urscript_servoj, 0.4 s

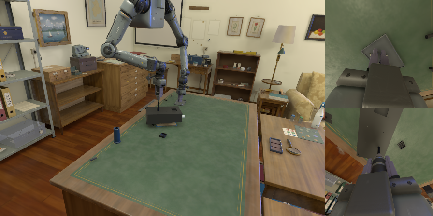R joints -29 19 -18 114 -37 -78 2, 196 -175 260, 0 0 -100, 87 -50 0, 37. L joints 25 36 -104 55 -18 -10 -21, 205 338 38, -5 -6 -100, -80 60 0, 10. Torso joints 778. Base. Camera 742 -1447 750, -34 85 -40, 92 39 5
servoj([-0.5111, 0.3398, -0.3100, 1.9922, -0.6540, -1.3549, 0.0298]) # right
rq_move(155) # right
servoj([0.4328, 0.6326, -1.8180, 0.9555, -0.3176, -0.1730, -0.3622]) # left
rq_move(229) # left
set_torso([0.778])
set_base([0.000, 0.000, 0.0000])

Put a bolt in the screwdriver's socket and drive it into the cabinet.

servoj([-0.5062, 0.3513, -0.3314, 1.9957, -0.6388, -1.3551, 0.0395]) # right
rq_move(181) # right
rq_move(228) # left
set_base([0.000, 0.000, 0.0001])
